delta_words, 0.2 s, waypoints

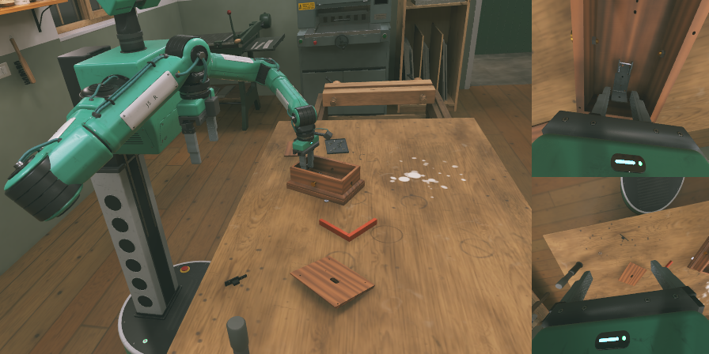R -176 369 849, 0 100 0, 21 0 98, 110. L 88 732 1400, 0 100 0, -63 0 -77, 37. Base. Camera 801, -5 48 88, 100 10 0

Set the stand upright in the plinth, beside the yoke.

R right 0 L right 1 up 27 away 1 B500500500
